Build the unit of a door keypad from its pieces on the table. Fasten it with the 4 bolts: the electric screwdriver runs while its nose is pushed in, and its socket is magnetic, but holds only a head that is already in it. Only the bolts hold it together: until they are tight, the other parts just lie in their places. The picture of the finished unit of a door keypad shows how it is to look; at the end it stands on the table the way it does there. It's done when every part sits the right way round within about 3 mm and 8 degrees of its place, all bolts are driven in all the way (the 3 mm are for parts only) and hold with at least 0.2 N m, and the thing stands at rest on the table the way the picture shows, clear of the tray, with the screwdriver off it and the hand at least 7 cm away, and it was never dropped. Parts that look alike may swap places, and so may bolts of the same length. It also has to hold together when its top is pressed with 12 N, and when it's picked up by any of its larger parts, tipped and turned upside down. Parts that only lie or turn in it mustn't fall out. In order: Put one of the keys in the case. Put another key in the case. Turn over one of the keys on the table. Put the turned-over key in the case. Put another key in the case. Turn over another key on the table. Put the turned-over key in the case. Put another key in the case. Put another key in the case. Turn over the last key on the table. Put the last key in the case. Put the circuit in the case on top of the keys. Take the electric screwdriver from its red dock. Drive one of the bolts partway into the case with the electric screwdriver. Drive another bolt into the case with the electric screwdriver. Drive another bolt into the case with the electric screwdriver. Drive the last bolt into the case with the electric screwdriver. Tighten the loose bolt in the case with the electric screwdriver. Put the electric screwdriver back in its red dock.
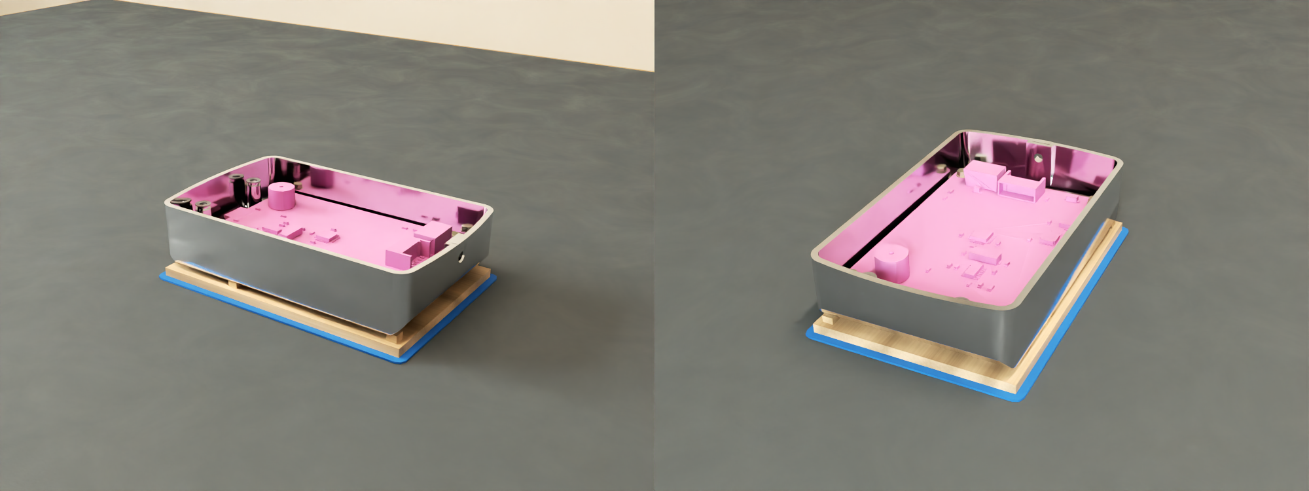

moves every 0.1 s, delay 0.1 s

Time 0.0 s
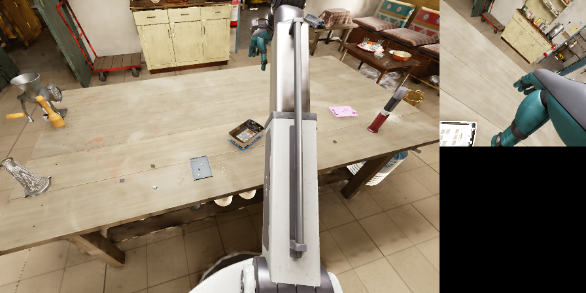C547 R536579437501600500473500596093t515490622i521603619m504605623r487605619l472601598e546542390

R500500501
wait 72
R500498500
R500493500
R500488501
R500483501
R500479501
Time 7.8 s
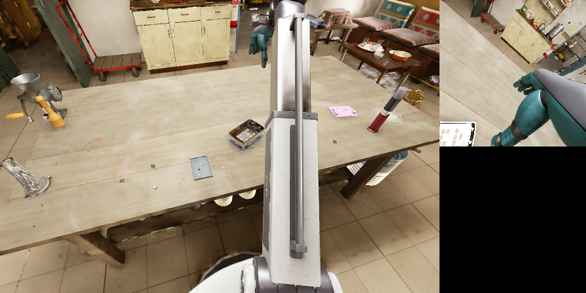C547 R536575437501600500473500596093t515490622i521603619m504605623r487605619l472601598e546538391

R500475501e500473499
R500472501e500469499
R500469501e500465498
R500468501e500464498
R500465501e500460498
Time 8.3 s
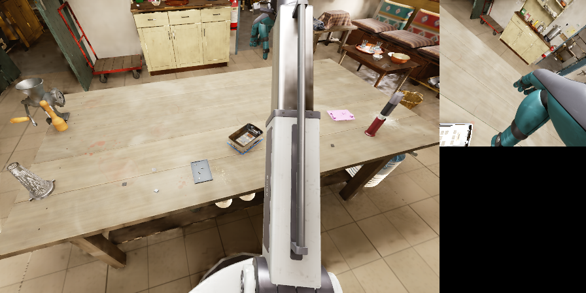C547 R534568439501600500472500596093t515490622i521603619m504605623r487605619l472601598e544532393

R500463501e500458497
R500462501e500457497
R500462501e500456497
R500462501e500456496
R500463501e500456496
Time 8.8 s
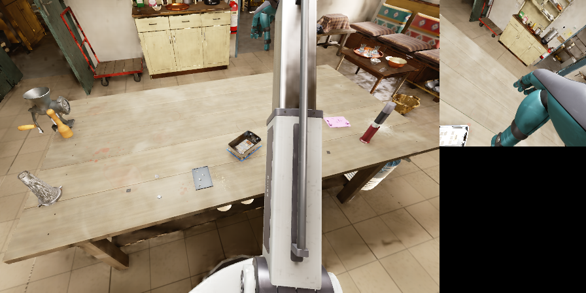C547 R536561441501600500475500597093t515490622i521603619m504605623r487605619l472601598e545528396

R500466501e500458496
R500468501e500460495
R500470501e500461495
R500473501e500464495
R501477502e500468495
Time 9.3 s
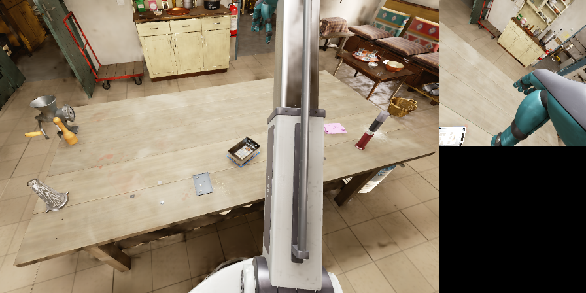C547 R532555440501600500474500596093t515490622i521603619m504605623r487605619l472601598e541520395

R501481502e500471495
R500485502e500476495
R500490501e500481494
R500495501e500486495
Re500491495
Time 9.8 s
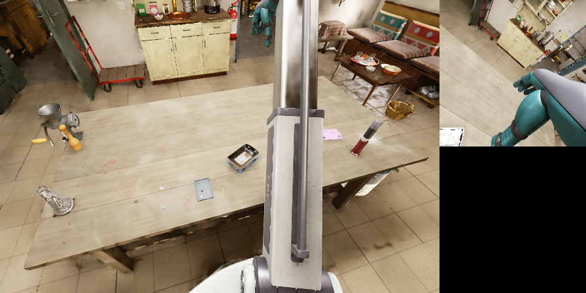C548 R536561438501600500473500596093t515490622i521603619m504605623r487605619l472601598e545526392

Re500493496
Re500494496
Re500495497
hold
hold
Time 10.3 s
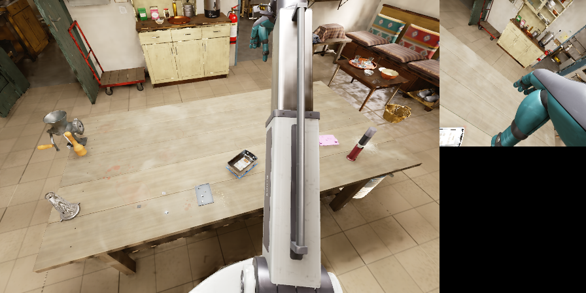C547 R534574438501600500473500596093t515490622i521603619m504605623r487605619l472601598e544538392

hold
Ri499500500m500491501r500497501
Ri497500500m500472498r500478503l501490505
Ri495500500m501447483r501450493l503466506
Rm502445468r503435467l507442491
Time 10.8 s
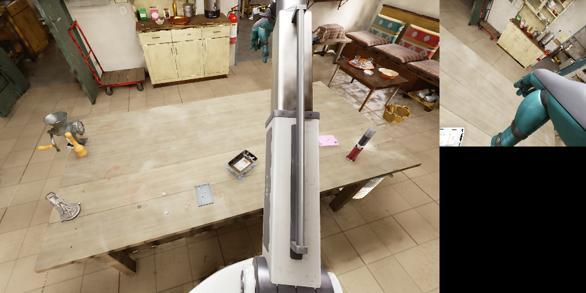C547 R534575438501600500473500596089t515490622i519603619m504585623r487591622l472595602e544539392

Rm502463468r503454460l508447472
Ri499500500r502478467
Rm501495491r501495489l504488479
Rm500499497r501499497l502497494
Rr501499498l502499498
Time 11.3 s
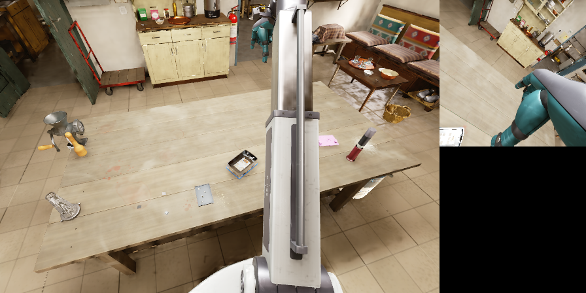C547 R534575438501600500473500596065t515490622i516603619m506536588r491532582l480533575e544539392

Rl501499497
Rt500501500r500499497l501499496
Rt500508502i500494502m500499499r500500497l501499497
Rt500518503i500484504m500498496r500499496l502499496
Rt501528501i501475504r500499496l502499496
Rt501526498i501476502m500498496r500499496l502499496
Rt500491497i499509498m500501503r500501502l500501502
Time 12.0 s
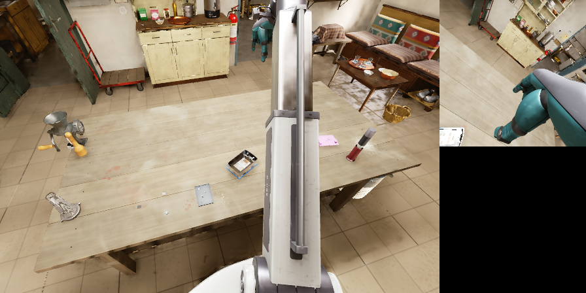C547 R534575438501600500473500596038t515507625i516587623m506535584r492530576l482531568e544539392

R499501501m500502504l500501502
Rt499482499
Rl500501502
hold
hold
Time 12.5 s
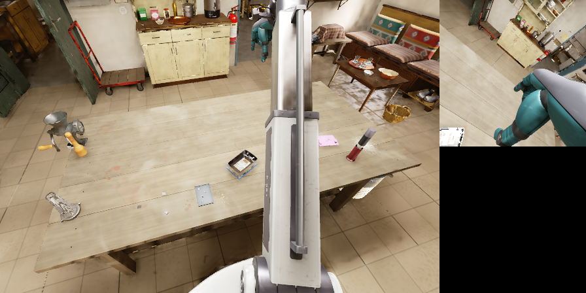C547 R534575438501600500473500596053t515498622i515596621m506536587r492531578l482532570e544539392

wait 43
Rt500503500i500494500
Rt500505500
Ri500495500
Rt500504499
Rt500505500i500493501m500500499r500500498l500500499
Rt501513500i501485501m500498496r500499496l501499497
